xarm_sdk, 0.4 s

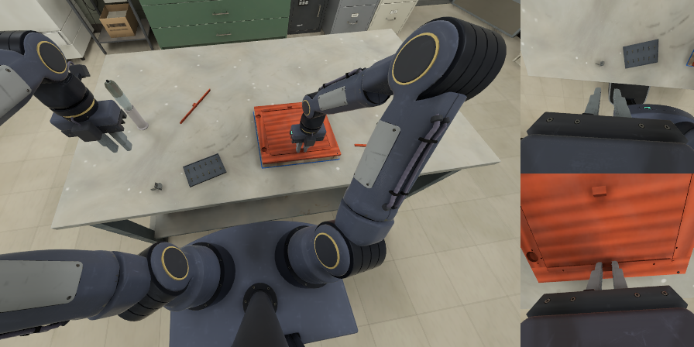R 436 -236 54, 0 2 -100, -3 -100 -2, 17. L 372 290 281, -1 0 -100, 0 -100 0, 23. Base. Camera 35 -10 689, 45 -7 -89, -16 -99 0
right.set_servo_cartesian([436.5, -235.7, 54.2, -179.0, -0.2, -1.7])
right.set_gripper_position(130)
left.set_servo_cartesian([372.3, 290.3, 280.9, -179.7, 0.3, -0.1])
left.set_gripper_position(177)
base.move(0.0, 0.0, 0.0)

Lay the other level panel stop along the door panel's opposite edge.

right.set_servo_cartesian([436.2, -235.2, 53.5, -179.2, -0.1, -1.7])
right.set_gripper_position(207)
left.set_servo_cartesian([372.2, 290.6, 280.8, -179.7, 0.3, -0.1])
